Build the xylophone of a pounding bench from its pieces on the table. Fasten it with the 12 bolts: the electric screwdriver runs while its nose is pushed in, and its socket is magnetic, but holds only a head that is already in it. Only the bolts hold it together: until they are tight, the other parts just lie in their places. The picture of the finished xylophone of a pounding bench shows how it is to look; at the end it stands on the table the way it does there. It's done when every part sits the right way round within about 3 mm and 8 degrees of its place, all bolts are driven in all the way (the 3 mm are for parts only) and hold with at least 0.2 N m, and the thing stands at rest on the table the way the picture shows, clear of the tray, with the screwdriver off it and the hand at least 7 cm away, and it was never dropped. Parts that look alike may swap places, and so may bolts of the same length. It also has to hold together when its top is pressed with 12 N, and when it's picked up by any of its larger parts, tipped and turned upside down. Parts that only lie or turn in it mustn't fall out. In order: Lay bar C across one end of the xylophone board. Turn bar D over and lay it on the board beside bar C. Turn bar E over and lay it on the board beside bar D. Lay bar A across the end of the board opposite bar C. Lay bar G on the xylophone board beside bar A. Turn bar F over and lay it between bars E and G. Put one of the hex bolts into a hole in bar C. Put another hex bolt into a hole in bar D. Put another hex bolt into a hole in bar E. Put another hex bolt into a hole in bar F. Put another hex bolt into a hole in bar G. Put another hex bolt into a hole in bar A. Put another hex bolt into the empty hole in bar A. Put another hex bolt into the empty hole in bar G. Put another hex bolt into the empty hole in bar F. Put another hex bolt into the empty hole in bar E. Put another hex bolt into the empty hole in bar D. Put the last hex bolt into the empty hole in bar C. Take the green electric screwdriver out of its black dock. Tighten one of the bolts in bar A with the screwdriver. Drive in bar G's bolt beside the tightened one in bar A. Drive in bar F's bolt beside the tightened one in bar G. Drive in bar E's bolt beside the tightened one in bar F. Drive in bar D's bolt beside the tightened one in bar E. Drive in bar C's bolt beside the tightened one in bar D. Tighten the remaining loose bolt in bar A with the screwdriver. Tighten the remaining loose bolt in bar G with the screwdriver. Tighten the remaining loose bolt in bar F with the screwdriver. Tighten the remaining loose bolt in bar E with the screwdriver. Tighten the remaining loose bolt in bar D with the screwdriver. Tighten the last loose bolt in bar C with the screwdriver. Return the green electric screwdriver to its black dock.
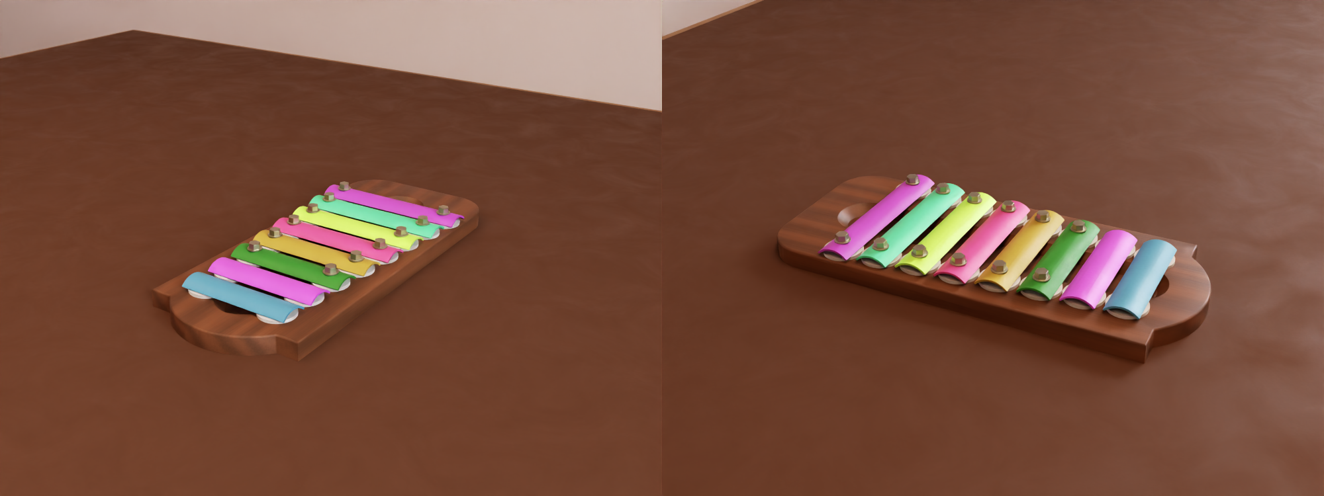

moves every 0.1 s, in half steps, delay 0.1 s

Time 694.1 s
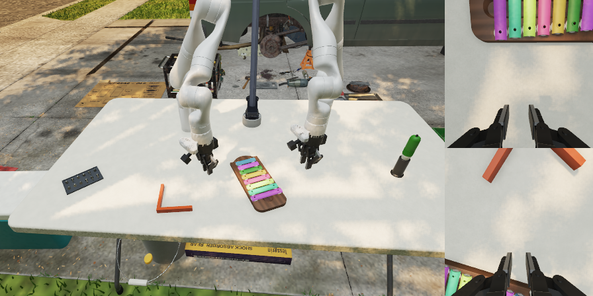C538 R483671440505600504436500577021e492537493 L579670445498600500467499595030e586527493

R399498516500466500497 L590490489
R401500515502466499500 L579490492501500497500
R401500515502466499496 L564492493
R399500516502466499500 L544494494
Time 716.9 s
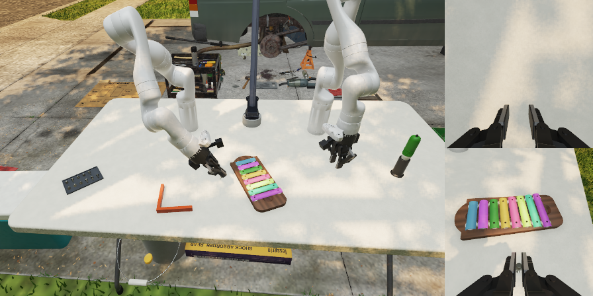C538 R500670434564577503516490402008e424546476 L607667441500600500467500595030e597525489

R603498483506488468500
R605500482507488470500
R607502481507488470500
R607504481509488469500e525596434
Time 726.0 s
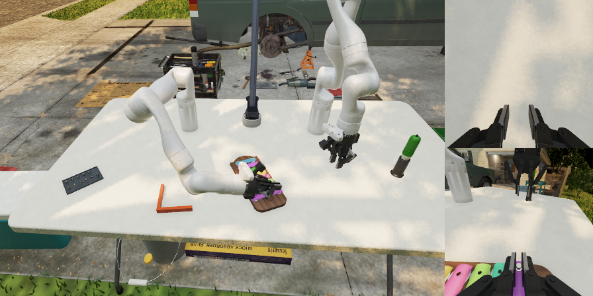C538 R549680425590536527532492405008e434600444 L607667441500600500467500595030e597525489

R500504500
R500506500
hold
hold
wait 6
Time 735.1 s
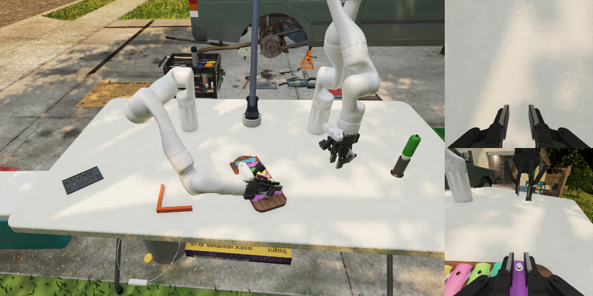C538 R549679425590535527532492405015e434600444 L607667441500600500467500595030e597525489

R455466504490512525500
R432468507485518538500
R416480510484522548500
R408484512486524554500
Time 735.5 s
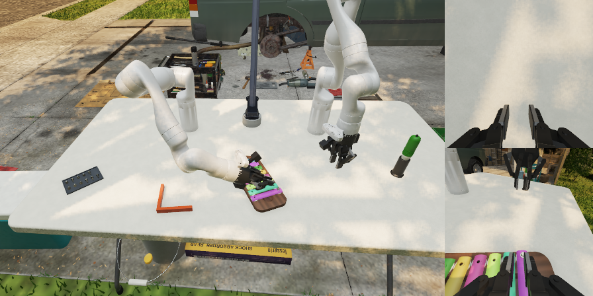C538 R539673426583554515524490403015e431580451 L607667441500600500467500595030e597525489

R404488509490526556503
R414490511493524555503e598364595
R422492509498522550503
R427496509501522547496
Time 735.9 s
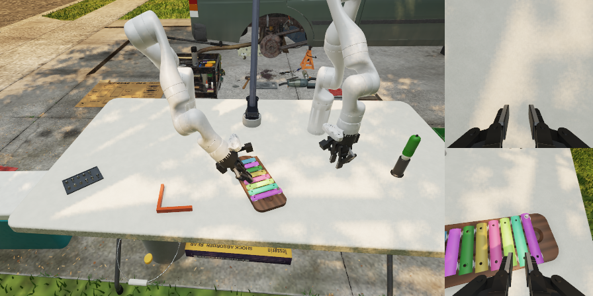C538 R522671428561579499512490401018e441548469 L607667441500600500467500595030e597525489

R431496509501520544500
R437496509503520543500
R435500508507522541500
R431500509510528538500
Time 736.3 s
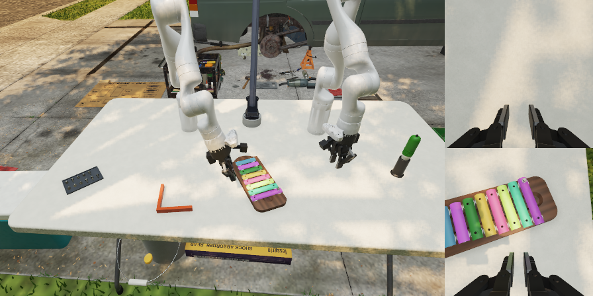C538 R507671430534594493499493400014e460536483 L607667441500600500467500595030e597525489

R427500511509532536500
R421500512509538531500
R413502514511550528500e552504515
R406500513511560519503
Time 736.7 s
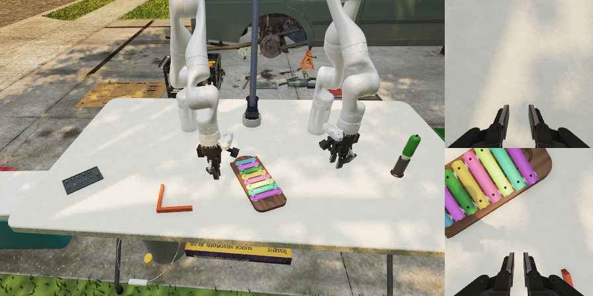C538 R492670432509599494477496403014e473533490 L607667441500600500467500595030e597525489

R414502516508562512500
R413502514505564506500
R419502511504564503496
R416502510504566503500e495502494
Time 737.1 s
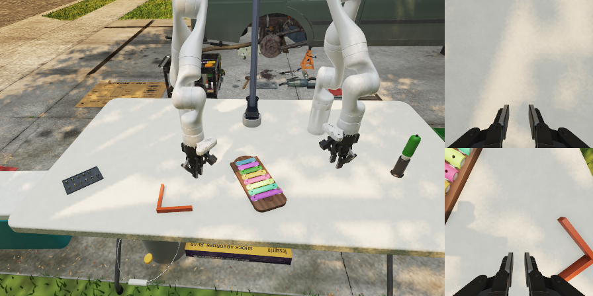C538 R471670435499600499433498426017e476533490 L607667441500600500467500595030e597525489

R418502514503566501500
R418500514503564501500
R416500510503564501500
R419502511503564501500
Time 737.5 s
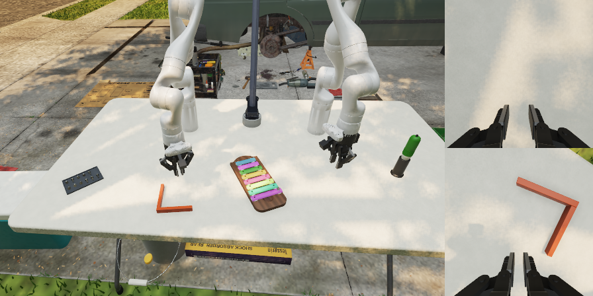C538 R453670438498600502406499465013e473534489 L607667441500600500467500595030e597525489

R417502512503564501500
R417500512503564501500e484514477
R417500512503564501500
R417500512502566499500
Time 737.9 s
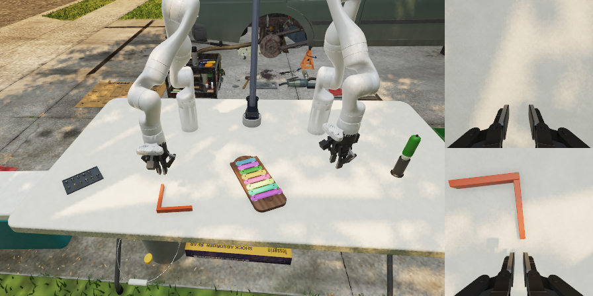C538 R436671440499600504401499512013e469536485 L607667441500600500467500595030e597525490

R417500512504566498500
R416500510504564498500
R418500509502564499500
R417502512502564499500
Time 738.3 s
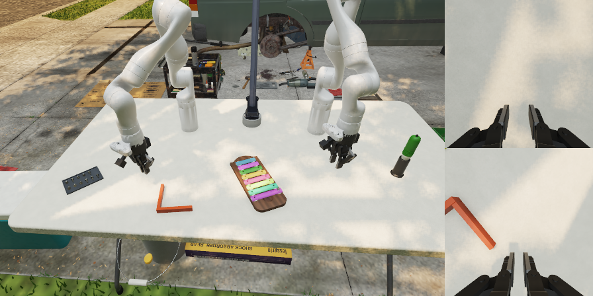C538 R418670442503600506418499557013e462539479 L607667441500600500467500595030e597525490

R417500512501564497500e460526468
R417500512501564497500
R419502511501564497500
R416504510501564497500
